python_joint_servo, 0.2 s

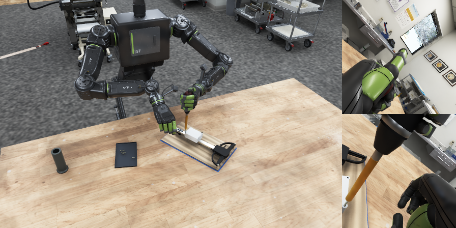R joints 67 27 -81 101 18 -72 77, 578 -45 91, 29 5 -96, 95 5 29, 2, tips 18 34 106, 18 60 108, 7 44 74, -10 40 66, -21 39 59. L joints 53 35 -63 96 37 2 114, 558 -22 267, 0 -99 11, -100 -1 -9, 0, tips 66 -95 79, 21 -39 75, 5 -32 67, -11 -31 66, -29 -45 75. Torso joints 359. Base. Camera 1402 -387 907, -73 30 -62, 38 93 1
right.servo_j([1.170, 0.477, -1.415, 1.756, 0.321, -1.258, 1.339])
right.gripper.move(0.002)
right.move_thumb(0.018, 0.034, 0.106)
right.move_index(0.018, 0.060, 0.108)
right.move_middle(0.007, 0.044, 0.074)
right.move_ring(-0.010, 0.040, 0.066)
right.move_little(-0.021, 0.039, 0.059)
left.servo_j([0.925, 0.619, -1.096, 1.682, 0.639, 0.034, 1.993])
left.gripper.move(0.000)
left.move_thumb(0.066, -0.095, 0.079)
left.move_index(0.021, -0.039, 0.075)
left.move_middle(0.005, -0.032, 0.067)
left.move_ring(-0.011, -0.031, 0.066)
left.move_little(-0.029, -0.045, 0.075)
torso.move(0.359)
base.move(0.000, 0.000, 0.000)

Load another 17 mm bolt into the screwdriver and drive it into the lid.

right.gripper.move(0.001)
right.move_thumb(0.018, 0.035, 0.106)
right.move_index(0.018, 0.059, 0.108)
right.move_middle(0.006, 0.043, 0.074)
left.servo_j([0.939, 0.619, -1.111, 1.670, 0.642, 0.042, 1.996])
left.move_thumb(0.064, -0.096, 0.080)
left.move_index(0.022, -0.040, 0.073)
left.move_middle(0.005, -0.034, 0.062)
left.move_ring(-0.011, -0.032, 0.062)
left.move_little(-0.029, -0.045, 0.074)
